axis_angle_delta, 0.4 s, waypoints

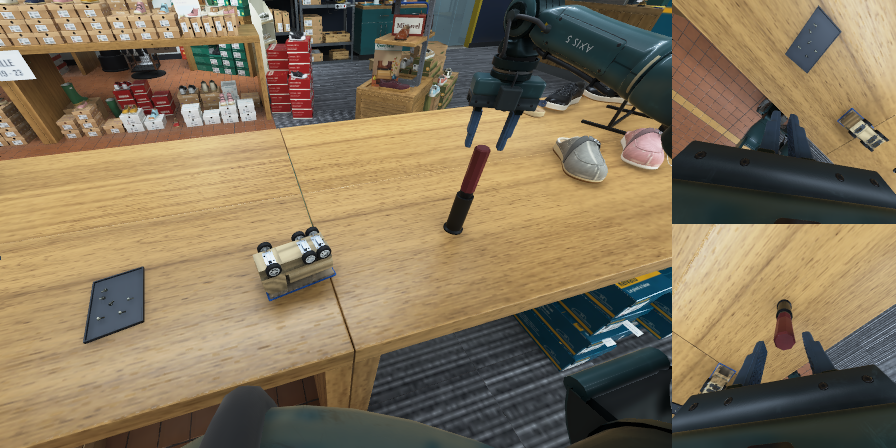R 546 -461 241, -1 1 -100, -49 -87 0, 50. L 398 287 281, 0 0 -100, 58 -82 0, 12. Base. Head -16 42. Camera 110 -23 502, 71 -20 -67, -27 -96 0

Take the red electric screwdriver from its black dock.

right position: 0.0 0.0 -7.6; rotation: 0.00 0.00 1.00 2.0
base: 0.0 0.0 0.0
head: 0.1 0.0
